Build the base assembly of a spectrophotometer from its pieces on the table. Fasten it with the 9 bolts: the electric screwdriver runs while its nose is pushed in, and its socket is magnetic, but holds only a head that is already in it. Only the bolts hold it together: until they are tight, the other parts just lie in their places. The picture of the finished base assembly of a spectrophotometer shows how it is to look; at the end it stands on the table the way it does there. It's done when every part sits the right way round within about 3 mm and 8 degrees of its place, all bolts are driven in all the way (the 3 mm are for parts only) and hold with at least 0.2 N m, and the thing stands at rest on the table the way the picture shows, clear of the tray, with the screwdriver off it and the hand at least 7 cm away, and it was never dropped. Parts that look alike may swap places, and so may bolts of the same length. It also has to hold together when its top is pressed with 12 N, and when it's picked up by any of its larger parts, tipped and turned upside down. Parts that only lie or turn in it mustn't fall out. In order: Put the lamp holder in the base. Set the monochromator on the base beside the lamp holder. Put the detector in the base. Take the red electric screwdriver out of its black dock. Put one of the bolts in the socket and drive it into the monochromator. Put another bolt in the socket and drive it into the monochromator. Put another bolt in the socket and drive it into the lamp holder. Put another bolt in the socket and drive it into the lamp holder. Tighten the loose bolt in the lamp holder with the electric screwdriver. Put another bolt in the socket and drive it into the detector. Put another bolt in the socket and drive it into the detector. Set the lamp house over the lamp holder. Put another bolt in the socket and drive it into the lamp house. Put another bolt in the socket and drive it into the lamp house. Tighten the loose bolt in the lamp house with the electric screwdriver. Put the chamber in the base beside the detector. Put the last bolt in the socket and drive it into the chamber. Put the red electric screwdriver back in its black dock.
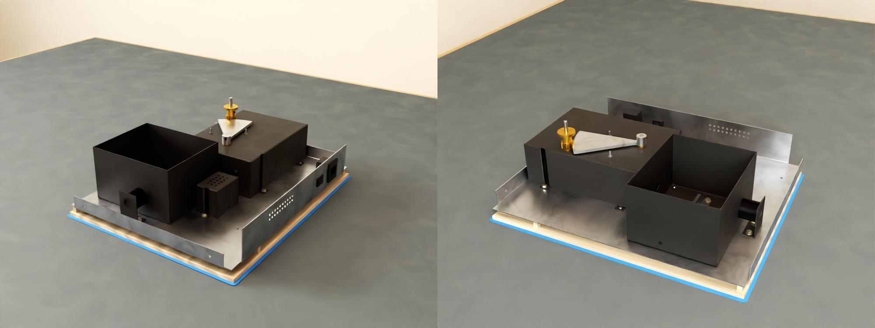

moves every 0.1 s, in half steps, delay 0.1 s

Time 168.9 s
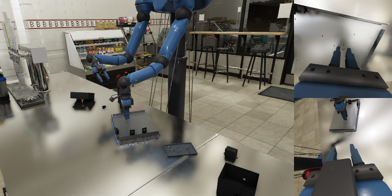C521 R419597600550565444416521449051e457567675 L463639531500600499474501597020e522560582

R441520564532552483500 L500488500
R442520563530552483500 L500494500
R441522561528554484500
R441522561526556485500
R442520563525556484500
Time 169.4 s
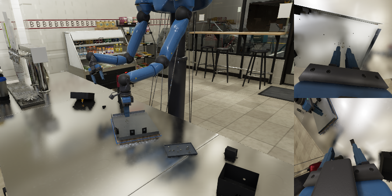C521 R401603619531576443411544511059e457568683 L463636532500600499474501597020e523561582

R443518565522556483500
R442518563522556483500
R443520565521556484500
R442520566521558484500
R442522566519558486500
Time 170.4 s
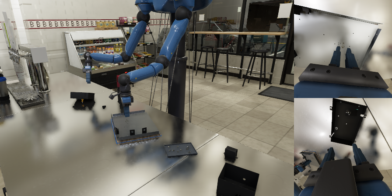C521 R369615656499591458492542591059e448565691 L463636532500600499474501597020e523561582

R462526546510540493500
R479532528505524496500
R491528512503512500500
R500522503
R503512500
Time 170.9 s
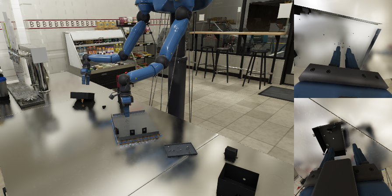C521 R361622664493593465519536591059e445564693 L463636532500600499474501597020e523561582

hold
hold
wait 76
R502502499500500500460
R501506494
R501512492
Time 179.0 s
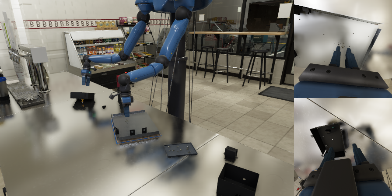C521 R362623664492593465519536591059e446564692 L463636532500600499474501597020e523561582

R500518487500498500500
R502524486
R500524487
R500522490
R498520491
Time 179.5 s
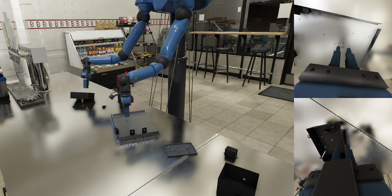C521 R362629661493593465518536592019e444563691 L463636532500600499474501597020e523561582

R500520493
R500520493
R498522491
R498522491
R500522493
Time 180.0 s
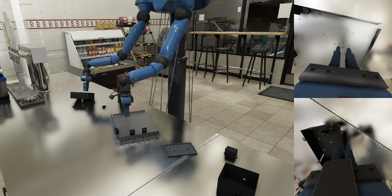C521 R361635658493593465518536592019e442562690 L463636532500600499474501597020e523561582

R498520494
R497520492
R497520492
R498516494
R499510496
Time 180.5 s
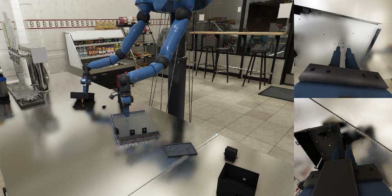C521 R361641656493593465518536592019e439560689 L463636532500600499474501597020e523561582

R500508497
hold
hold
R500500500500500500480
hold
hold
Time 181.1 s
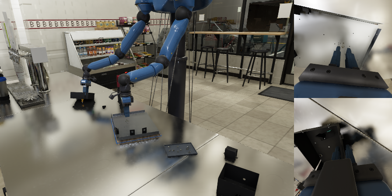C521 R360643656493593465518536592019e438559688 L463636532500600499474501597020e523561582

hold
hold
hold
hold
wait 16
R500494500 L500494500
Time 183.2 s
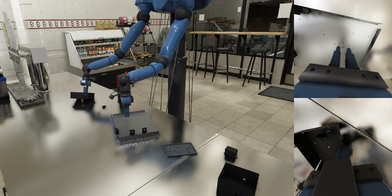C521 R360643656493593465518536592000e438559688 L463636532500600499474501597020e523561582

R500488500 L500484500
R500476500 L500472500
R502466499 L501464502
R502452499 L503460500
R500438500 L503462500
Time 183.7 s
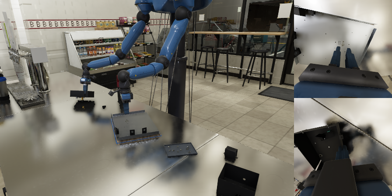C521 R360638656493594466518535592000e440560688 L463629532500600499474501597020e524561583

R501438502 L501474502
R498448501 L500488500
R498466501
R500484500
hold
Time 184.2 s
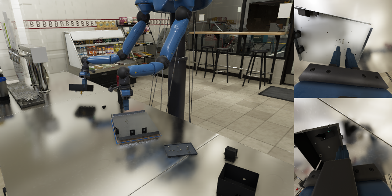C521 R360625656493594466518535592000e443562689 L463625531500600499474501597020e524562583

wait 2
B500501500
R500496500496500501500 B500509500
B500521500
R505494496 L505500496 B500534499
B500543500
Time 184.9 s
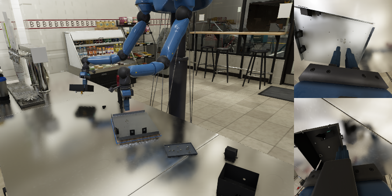C521 R362626654494593464518536591000e446562686 L465624529501600499474501597020e527562580

B500551500
B500557500
B500559499
B500558500
B500554500
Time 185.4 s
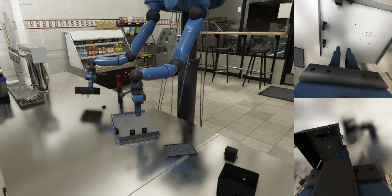C521 R384625629493593465518536592000e469562659 L486625504500600500474501597020e550562553

B500548500
B500540499
B500531500
B500519500
hold
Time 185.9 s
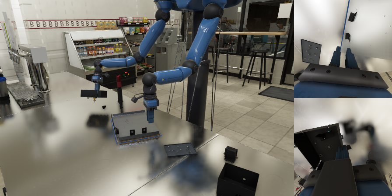C521 R399625611493593465518536592000e482562644 L501625486500600500474500597020e563562538

hold
hold
hold
hold
hold
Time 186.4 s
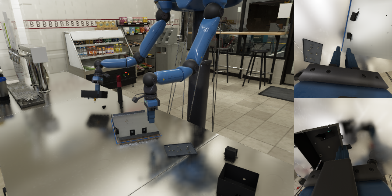C521 R399626612493593465519536591000e482562644 L501624487501600499474501597020e562562538

hold
hold
hold
hold
hold
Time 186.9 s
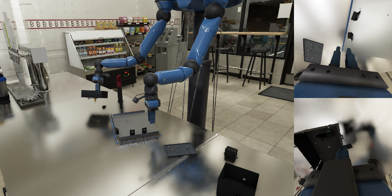C521 R399625611493593465518536591000e482562644 L501625487500600499474501597020e563562538

hold
hold
hold
hold
hold
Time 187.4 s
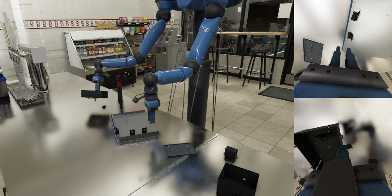C521 R399625611493593465518536592000e482562644 L501625486500600499474501597020e563562538

hold
hold
hold
hold
hold
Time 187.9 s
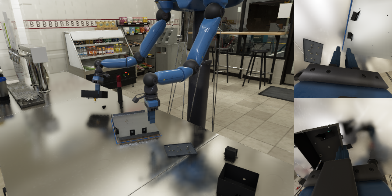C521 R399625611493593465518536591000e482562644 L501625487500600499474501597020e563562538

hold
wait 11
R507492492496498501500 L499494506504504502500
R514486482492494499500 L494486512509508506540
R523480468488490497500 L488476521517514512540
R531472455484488495500 L484468529524520519540
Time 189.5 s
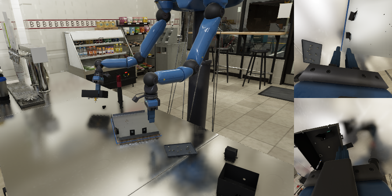C521 R401624609495592461516539591000e483563644 L500623489497600505479495598020e563562538

R545466439478484494500 L479460538529526526540
R557464425474480492500 L475448546534532532540
R565462419470476490500 L474442552536536538540
R568460417466476491500 L471438554537536543540
R572460419464476492500 L469436553535536544530
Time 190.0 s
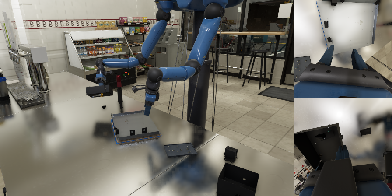C521 R415615589511581442503558582000e488565641 L493610501475589537513465593071e565561534

R574462422463478490500 L469436553533534548500
R576462424462478489500 L471436551531532552500
R578460424460478490500 L474434552528530554500
R584460428457480489500 L474434549526526555500
R584460432454480489500 L474438549525524557500
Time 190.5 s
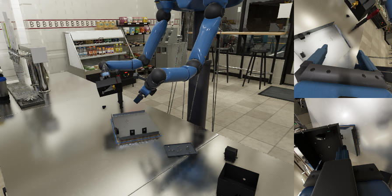C521 R436605568532555423494582557000e494568639 L485592515457557570559459569094e565560532

R587464436449482488500 L475442546521520552500
R586466438446486488500 L476450545516516545500
R583474448445488486500 L478464544513510535500
R578482457443492487500 L481476542510508527500
R565492467450496487500 L485488534506504515500
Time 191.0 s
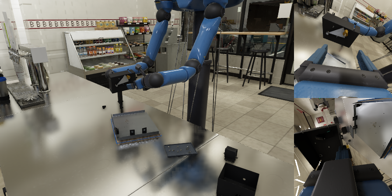C521 R458597552547515413498599516000e500570637 L479579526452526584582479554094e564560534

R551498477459498488500 L487498527503502508500
R532500486470498493500 L490502520
R521504492481500494500 L492502513
R510502497
R504500499499500498500 L501500502
